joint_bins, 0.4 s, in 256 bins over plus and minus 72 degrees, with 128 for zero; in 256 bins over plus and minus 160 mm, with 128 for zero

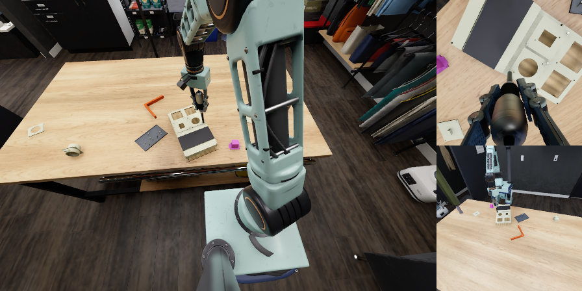R joints -22 27 -3 99 1 55 42, 494 163 928, -2 -1 -100, 40 92 -2, 31. Torso joints 309. Base. Camera -14 128 1428, 50 -5 -86, -9 -100 0

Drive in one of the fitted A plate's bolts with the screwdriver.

128 128 128 128 128 128 127 35 128 128 128 128
